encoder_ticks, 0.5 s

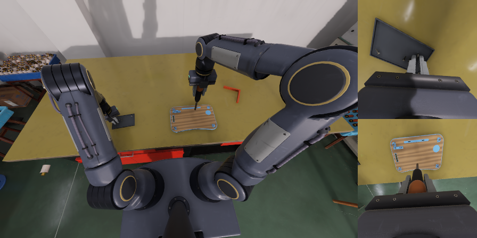R joints -34 21 -19 93 -13 73 21, 442 -140 275, 1 1 -100, 0 -100 -1, 34. L joints -4 48 -41 94 18 38 -9, 468 381 20, 0 0 -100, -49 87 0, 8. Torso joints 480. Base. Camera 41 -5 717, 51 -5 -86, -9 -100 0
1656,2286,1829,3110,1901,2873,2281,34,2000,2595,1577,3121,2258,2481,1950,8,480,0,0,2048

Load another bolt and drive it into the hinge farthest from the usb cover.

1656,2285,1829,3109,1901,2875,2281,24,2010,2605,1582,3111,2261,2479,1948,9,480,0,0,2048
